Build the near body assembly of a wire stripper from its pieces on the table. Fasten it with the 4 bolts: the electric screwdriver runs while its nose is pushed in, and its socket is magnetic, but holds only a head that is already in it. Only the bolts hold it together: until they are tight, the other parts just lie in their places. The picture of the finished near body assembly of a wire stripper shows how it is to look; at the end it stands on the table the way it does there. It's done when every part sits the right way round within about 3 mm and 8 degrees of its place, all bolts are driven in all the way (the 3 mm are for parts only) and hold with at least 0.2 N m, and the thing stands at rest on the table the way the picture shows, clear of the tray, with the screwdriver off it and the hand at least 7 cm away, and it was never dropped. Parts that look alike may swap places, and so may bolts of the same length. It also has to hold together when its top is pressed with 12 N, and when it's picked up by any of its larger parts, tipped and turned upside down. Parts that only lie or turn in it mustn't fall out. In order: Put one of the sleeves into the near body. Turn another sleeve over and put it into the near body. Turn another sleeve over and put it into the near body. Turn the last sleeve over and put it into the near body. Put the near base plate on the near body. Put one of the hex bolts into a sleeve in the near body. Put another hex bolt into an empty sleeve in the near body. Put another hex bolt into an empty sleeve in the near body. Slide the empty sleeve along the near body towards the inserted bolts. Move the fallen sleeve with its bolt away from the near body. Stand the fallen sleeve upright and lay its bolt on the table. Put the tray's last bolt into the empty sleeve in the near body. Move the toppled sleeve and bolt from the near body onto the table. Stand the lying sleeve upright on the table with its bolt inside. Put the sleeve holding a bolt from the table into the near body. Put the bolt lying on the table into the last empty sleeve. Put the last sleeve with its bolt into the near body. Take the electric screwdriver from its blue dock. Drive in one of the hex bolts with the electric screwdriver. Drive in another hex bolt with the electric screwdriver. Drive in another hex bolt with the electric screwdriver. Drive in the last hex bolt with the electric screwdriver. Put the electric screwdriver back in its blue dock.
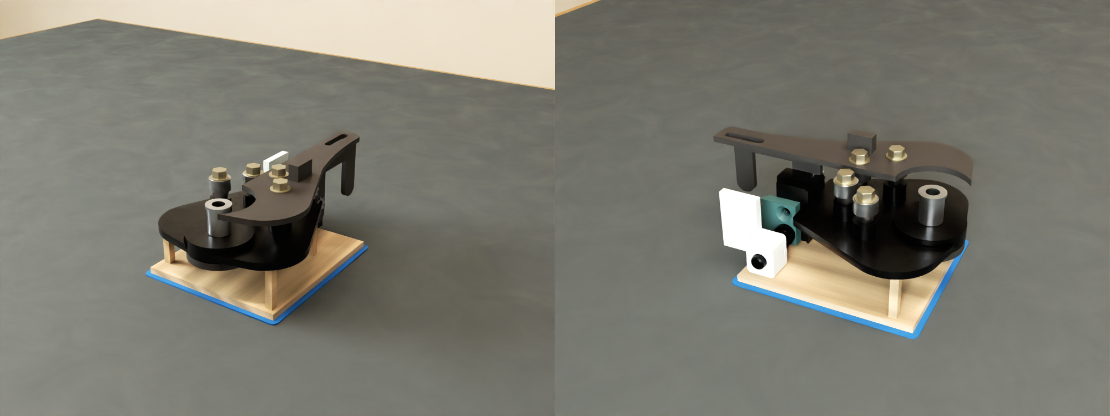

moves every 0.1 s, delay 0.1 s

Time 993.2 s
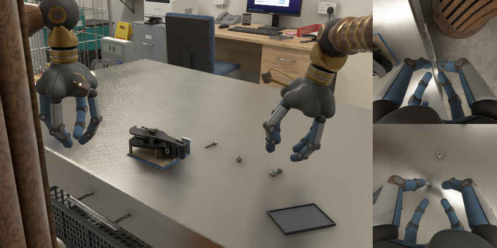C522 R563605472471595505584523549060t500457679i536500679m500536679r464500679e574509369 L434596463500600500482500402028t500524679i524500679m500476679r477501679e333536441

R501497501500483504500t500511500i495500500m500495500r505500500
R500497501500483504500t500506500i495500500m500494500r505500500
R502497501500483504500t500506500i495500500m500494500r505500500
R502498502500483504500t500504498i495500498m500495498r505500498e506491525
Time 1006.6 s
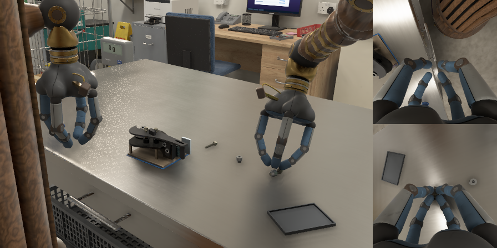C522 R557615469473586457520549585016t500482679i517500679m500518679r483500679e571505408 L434596463500600500482500402028t500524679i524500679m500476679r477501679e333536441

R501502497505500503500
R501500495510500507500e506502477
R502500494513500508500r499502500
R501499494514500509500
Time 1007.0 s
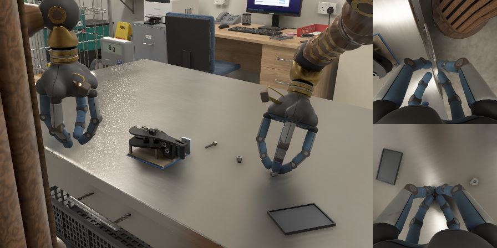C522 R558616468467588465517542589016t500482679i517500679m500518679r483498679e573506399 L434596463500600500482500402028t500524679i524500679m500476679r477501679e333536440

R501500494514500509500r499503500
R503500495514500508500
R503500495514500508500
R502500495514501508500r499503501
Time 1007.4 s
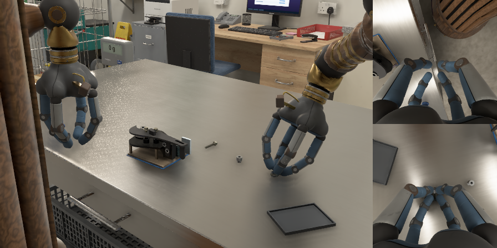C522 R559617467456588483512525596016t500482679i517500679m501518679r482499678e573510384 L434596463500600500482500402028t500524679i524500679m500476679r477501679e333536440

R501500497509501505500m498500500
R500499499503500502500
R498498500
R498497499
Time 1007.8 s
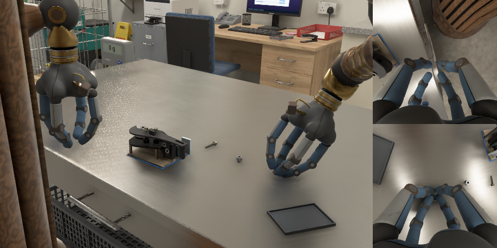C522 R559617466450586492511515598016t500482679i517500679m500518679r482500679e572512380 L434596463500600500482500402028t500524679i524500679m500476679r477501679e333536441

R499495498
R500493498t500498500i502500500m499502500r499501500
R501495501495500501500m500502500r499499500
R501497503489500503500i503500500m501502500e503492537
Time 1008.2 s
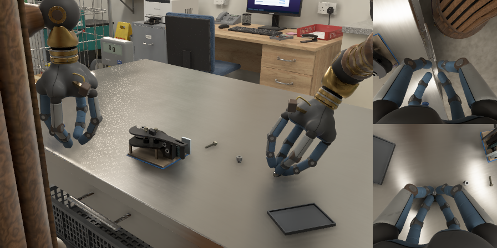C522 R559615466450586491511516598018t500481679i518500679m499518679r481502679e573511381 L434596463500600500482500402028t500524679i524500679m500476679r477501679e333536441

R501498505486500503500t500498500i503500500m501503500r498498499
R502498506485500503500
R500498504485500503500t500497500i503500500m500503500r496499500
R500498504487500503500
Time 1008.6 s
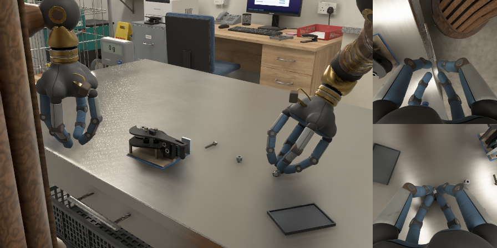C522 R560614468445580474510537592023t500479679i521500679m500521679r480500678e571508400 L434596463500600500482500402028t500524679i524500679m500476679r477501679e333536441

R499498502492500501500i502500500
R499498500497500500500
hold
hold
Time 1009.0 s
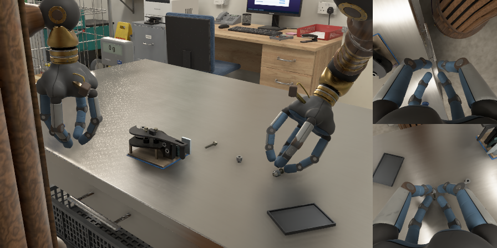C522 R560614468444575466510547588026t500477679i523500679m500523679r477500679e569507407 L434596463500600500482500402028t500524679i524500679m500476679r477501679e333536441

hold
hold
hold
hold
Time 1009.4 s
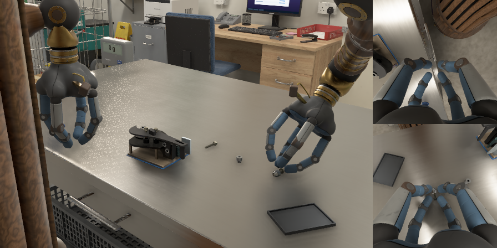C522 R560614468444575466510547588026t500477679i523500679m500523679r477500679e569507407 L434596463500600500482500402028t500524679i524500679m500476679r477501679e333536440

hold
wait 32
R499499499500499500500
R499499501500494500500
R499499502500489500500
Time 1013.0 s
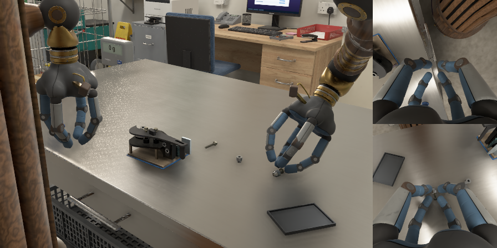C522 R560614468445575464506547588026t500477679i523500679m500523679r477500679e568507409 L434596463500600500482500402028t500524679i524500679m500476679r477501679e333536440

R499499502500487500500
R500500502500488499500
R499502501500493499500
R498504500
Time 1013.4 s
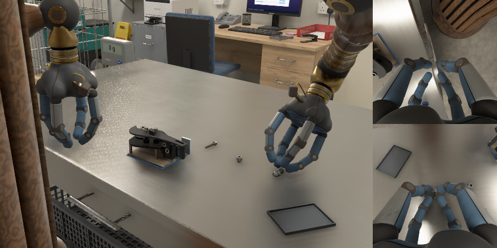C522 R561615469451575456492547588026t500477679i523500679m500523679r477500679e566506416 L434596463500600500482500402028t500524679i524500679m500476679r477501679e333536441

R499504499
R500503499
hold
R499500499t500503500i497500500m500497500r504500500
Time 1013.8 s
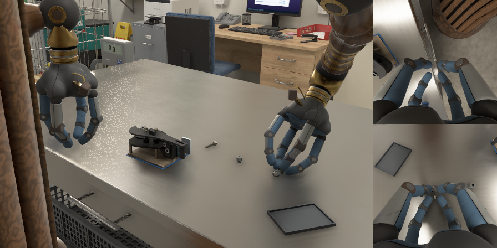C522 R561617469452575456492547588026t500477679i523500679m500523679r477499679e564507418 L434596463500600500482500402028t500524679i524500679m500476679r477501679e333536440

R499501499t500505500i495500500m500496500r505501500
R499501498t500505500m500496500r505501500
R499501499t500505500i495500500m500496500r505501500
R499502499t500505500i495500500m500501500r500501500
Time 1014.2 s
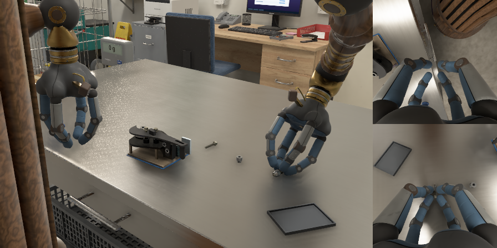C522 R561617469452576456492547588016t500482679i518500679m501519679r482499679e564507418 L434596463500600500482500402028t500524679i524500679m500476679r477501679e333536440

Rt500505500i495500500m499501500r499501500
Rt500505500i494500500
Rt500505500i494500500m498502501
Rt500505500i494500500
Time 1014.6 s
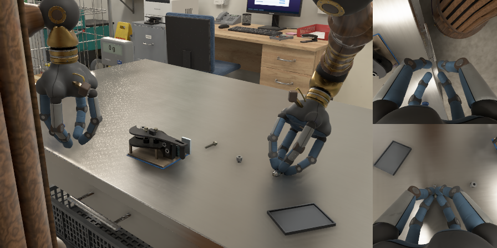C522 R561618469452576456492547588010t500488679i513500680m502518678r483498678e564507419 L434596463500600500482500402028t500524679i524500679m500476679r477501679e333536440

Rt500506500i493500499
Rt500502498i495499497m498499500r502502499
Rt500502497i495499496m498498499r503502499
hold
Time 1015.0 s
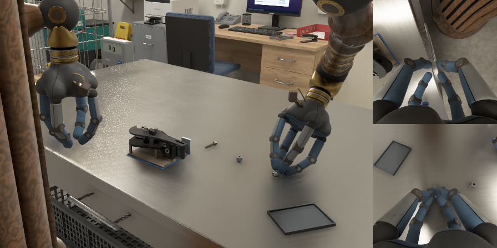C522 R561618470452576456492547588008t500490679i511502680m502517678r483498678e564507419 L434596463500600500482500402028t500524679i524500679m500476679r477501679e333536440

R498498498
R498497498t500502499
R499499499
hold
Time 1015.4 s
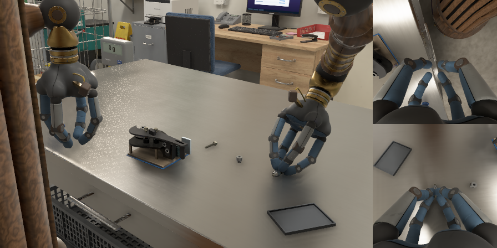C522 R561618469452576456492547588008t500490678i511502679m502518678r483499678e564507418 L434596463500600500482500402028t500524679i524500679m500476679r477501679e333536440

hold
hold
hold
hold
R499497499
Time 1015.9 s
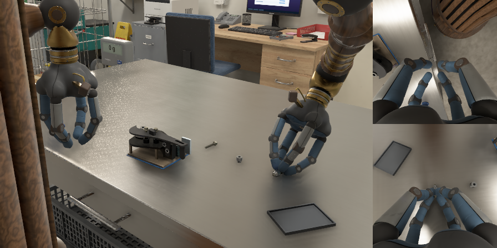C522 R561618469452576456492547588008t500490678i511502679m502518678r483499678e564507419 L434596463500600500482500402028t500524679i524500679m500476679r477501679e333536440

R498496498
R498496498
hold
hold
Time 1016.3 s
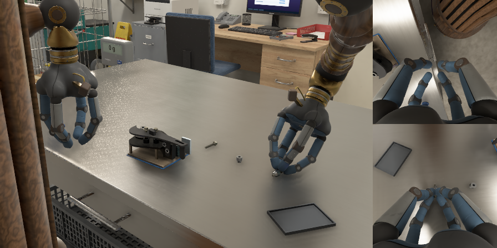C522 R561617469452576456492547588008t500490678i511502679m502518678r483499678e565507417 L434596463500600500482500402028t500524679i524500679m500476679r477501679e333536440

hold
hold
R499498499502500498500
R498495498504500496500
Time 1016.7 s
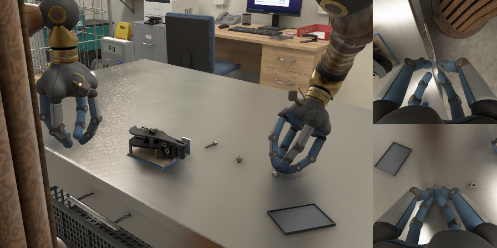C522 R561617469453577456493546589008t500490678i511502679m502518678r483499678e565507416 L434596463500600500482500402028t500524679i524500679m500476679r477501679e333536440

R497494497506500493500
R496495496508500491500
R495496496509500490500
R495496496509500490500
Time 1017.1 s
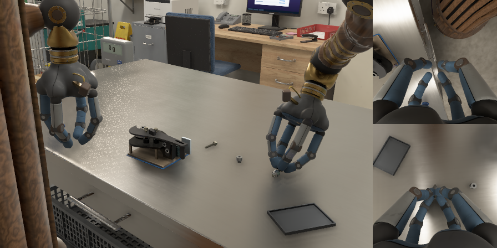C522 R560616468463586466498536593008t500490678i511502679m501518678r483499678e572506401 L434596463500600500482500402028t500524679i524500679m500476679r477501679e333536440

R495496496509502490500
R495497495509504490500e508498468
R495497494509506490500
R495496494509507490500
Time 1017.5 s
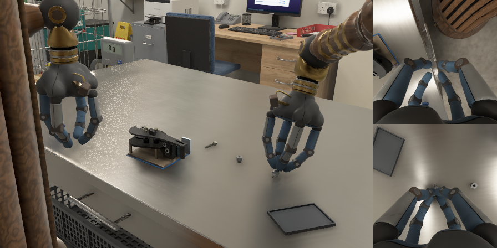C522 R559615467476595480507522597008t500490678i511502679m501518678r483499678e576505386 L434596463500600500482500402028t500524679i524500679m500476679r477501679e333536440

R496495495508507489500
R495496495508507489500
R495497495508508489500
R495498496507508488500
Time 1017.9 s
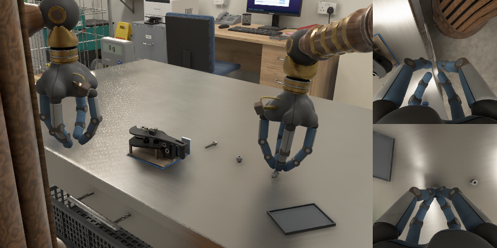C522 R558614466491599494521508597008t500490678i511502679m501518678r483499678e576506373 L434596463500600500482500402028t500524679i524500679m500476679r477501679e333536441

R494498496507507488500
R493498496507507488500e496505487
R493498496506507487500
R493499497505507487500
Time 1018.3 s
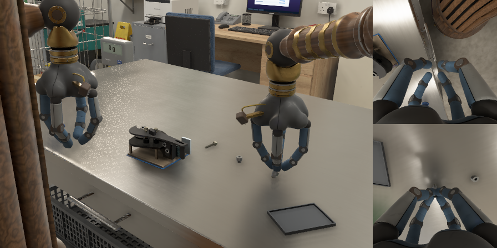C522 R556613464510599505532493595008t500490678i511502679m501518678r483499678e575509366 L434596463500600500482500402028t500524679i524500679m500476679r477501679e333536441

R493500497505508487500
R493500497505508487500
R492500497505507487500
R493500497504507486500
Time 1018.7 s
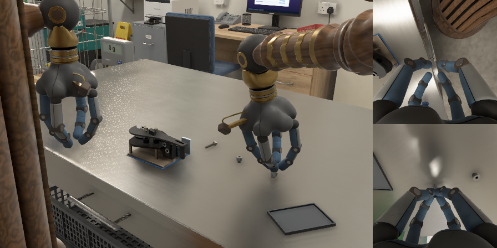C522 R554613464529595510540478589008t500490678i511502679m501518678r483499678e570514364 L434596463500600500482500402028t500524679i524500679m500476679r477501679e333536441

R493501498504507486500
R493501498503507486500
R492502498503508486500
R492503498502508486500
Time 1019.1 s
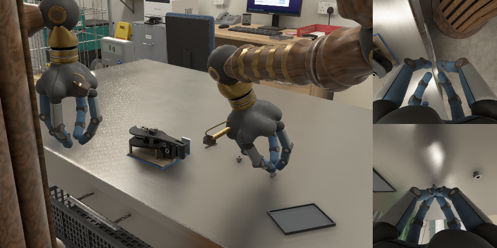C522 R552613463549586512544464583008t500490678i511502679m501518678r483499678e563521367 L434596463500600500482500402028t500524679i524500679m500476679r477501679e333536441

R493503499502507485500
R493503500501507485500
R495502500501505490500
R497501499
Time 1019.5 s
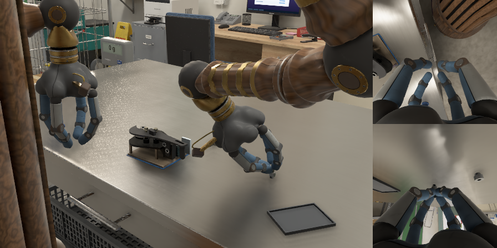C522 R550614464565576509544453577008t500490678i511502679m501518678r483499678e556528373 L434596463500600500482500402028t500524679i524500679m500476679r477501679e333536441

hold
hold
hold
hold
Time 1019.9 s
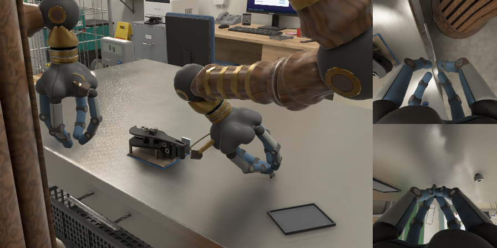C522 R550614463566575509544453577008t500490678i511502679m501518678r483499678e556528373 L434596463500600500482500402028t500524679i524500679m500476679r477501679e333536441

hold
hold
hold
R500500499
hold
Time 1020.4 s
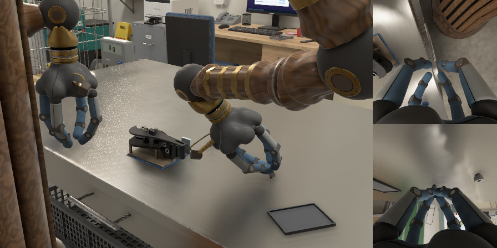C522 R550614463566575509543453577008t500490678i511502679m501518678r483499678e556528373 L434596463500600500482500402028t500524679i524500679m500476679r477501679e333536441

hold
hold
hold
hold
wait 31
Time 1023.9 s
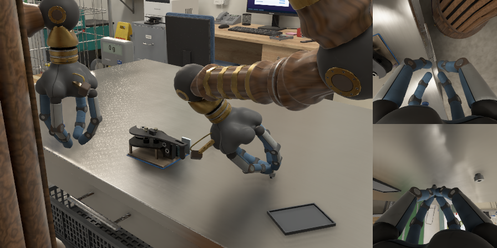C522 R550614463566575509543453577008t500490678i511502679m501518678r483499678e556528373 L434596463500600500482500402028t500524679i524500679m500476679r477501679e333536441

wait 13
R499500499500501499500
R499500498502501498500
R498500498503500497500
R498500498504499497500
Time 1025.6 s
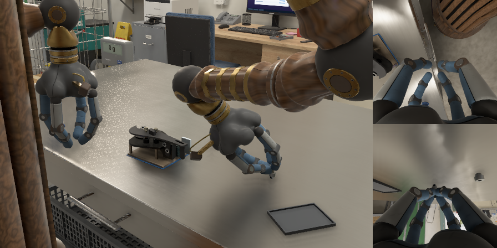C522 R550614463568573510543450575008t500490678i511502679m501518678r483499678e555528373 L434596463500600500482500402028t500524679i524500679m500476679r477501679e333536441

R498501498504500497500
R499500498
hold
hold
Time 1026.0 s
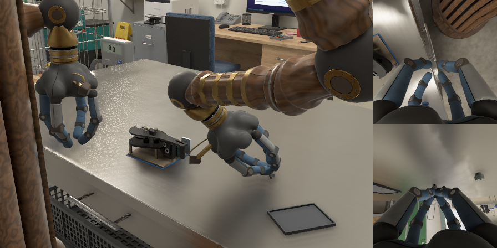C522 R550614463570571512541446573008t500490678i511502679m501518678r483499678e555529372 L434596463500600500482500402028t500524679i524500679m500476679r477501679e333536441

hold
hold
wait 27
Rt500500499i497498498m499499500r502501499
R499500499t500497500i500498499
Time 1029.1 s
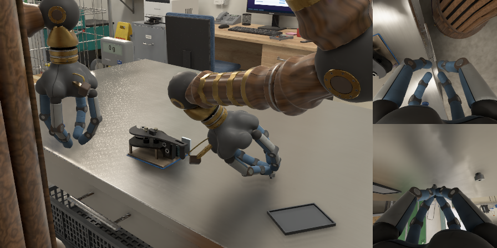C522 R550614463570571512541446574008t500490678i511502679m501518678r483499678e555529372 L434596463500600500482500402028t500524679i524500679m500476679r477501679e333536441

Rt500492501i507498500m499501501r498501500
Rt500489500i514499500m499507501r492500501
R499500500t500488500m499508500r490500500
Rt500492500
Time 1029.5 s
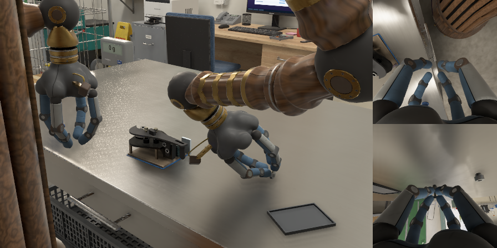C522 R550615463570571512541446574021t500481678i519500678m500521679r479500679e555529373 L434596463500600500482500402028t500524679i524500679m500476679r477501679e333536441

R499499499m500503500r497500500
hold
Rm500499500
hold
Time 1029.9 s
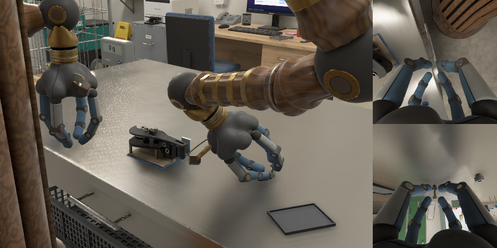C522 R550615463570571512541446574031t500475679i525500679m500526679r474500679e555529372 L434596463500600500482500402028t500524679i524500679m500476679r477501679e333536441

R499496500
R499490500t500499500i501500500m500501500
R498483499t500496500i503500500m500503500r497500500
R496478499t500499500i501500500m500501500r499500500
R494475499t500494500i506500500m500506500r494500500
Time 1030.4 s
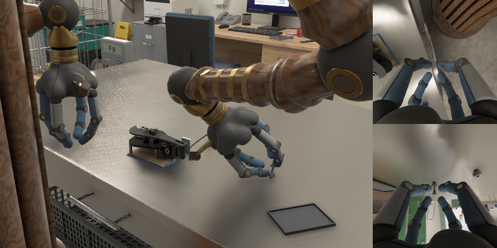C522 R549609463569571513541446574034t500473679i527500679m500527678r473500679e557527372 L434596463500600500482500402028t500524679i524500679m500476679r477501679e333536441

R493475499
R495482498t500496500
R498492499i502500500
hold
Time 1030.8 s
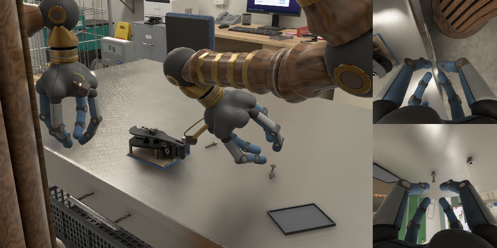C522 R547601462569571513541447574044t500468679i532500679m500531678r469500679e558527371 L434596463500600500482500402028t500524679i524500679m500476679r477501679e333536441

hold
R499499499
hold
hold
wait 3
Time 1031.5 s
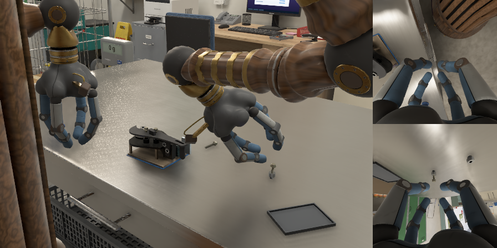C522 R547601462570571512541446574044t500468679i532500679m500532678r468500679e558527372 L434596463500600500482500402028t500524679i524500679m500476679r477501679e333536441

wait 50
Ri501500500r499500500
Rt500489504i516500505m500511504r484500505
Rt500464508i551500507m500536508r449500507
Rt500444505i581500497m500561504r419500497
Rt500440498i594500476m500565497r406500476
Rt500458493m500546492
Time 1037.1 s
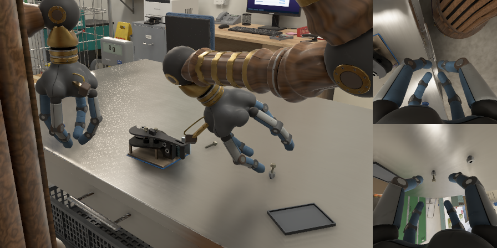C522 R547601462570571512541446574132t500424686i592500685m500575686r408500685e558527372 L434596463500600500482500402028t500524679i524500679m500476679r477501679e333536441

Rt500476493
Rt500489496i514500489r486500489
Rm500503499
hold
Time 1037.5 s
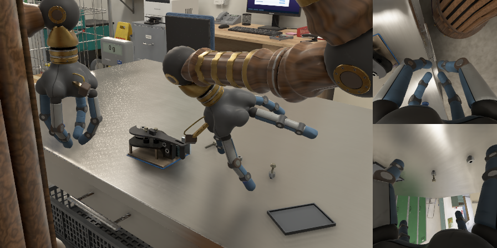C522 R547601462570571512541446574195t500390679i643500660m500609679r357500660e558527372 L434596463500600500482500402028t500524679i524500679m500476679r477501679e333536441

R500499499499498501500t500510500m500495500
R501499499497494505500t500508500
R503498500495491508500t500510500m500491500
R504497499494490509500t500509500m500489500
